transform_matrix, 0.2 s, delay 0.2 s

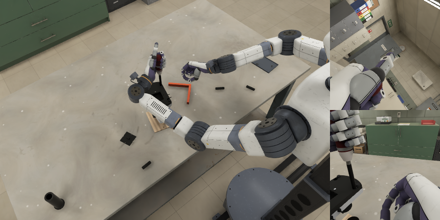R 590 152 216, 14 65 -75, 99 -2 16, 0, tips 18 41 106, 19 52 107, 6 44 68, -10 42 60, -21 40 55. L 623 201 373, -35 -92 18, -93 32 -16, 0, tips 69 -93 79, 22 -38 76, 5 -33 69, -11 -29 62, -29 -43 73. Base. Camera -72 686 1165, 49 -30 -81, -59 -80 -6
right matrix: -0.092 0.986 0.138 0.590 0.764 -0.020 0.645 0.152 0.639 0.165 -0.751 0.216; gripper: 0.000; thumb: 0.018 0.041 0.106; index: 0.019 0.052 0.107; middle: 0.006 0.044 0.068; ring: -0.010 0.042 0.060; little: -0.021 0.040 0.055
left matrix: -0.085 -0.933 -0.349 0.623 0.223 0.324 -0.920 0.201 0.971 -0.156 0.180 0.373; gripper: 0.000; thumb: 0.069 -0.093 0.079; index: 0.022 -0.038 0.076; middle: 0.005 -0.033 0.069; ring: -0.011 -0.029 0.062; little: -0.029 -0.043 0.073
base: 0.000 0.000 0.000

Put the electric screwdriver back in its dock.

right matrix: -0.091 0.986 0.138 0.590 0.764 -0.020 0.645 0.152 0.639 0.164 -0.752 0.216; thumb: 0.017 0.042 0.106; index: 0.019 0.052 0.106; ring: -0.010 0.042 0.059
left matrix: -0.074 -0.935 -0.347 0.624 0.231 0.323 -0.918 0.202 0.970 -0.148 0.192 0.378; thumb: 0.064 -0.096 0.080; index: 0.022 -0.039 0.072; middle: 0.005 -0.036 0.063; ring: -0.012 -0.032 0.058; little: -0.029 -0.043 0.072
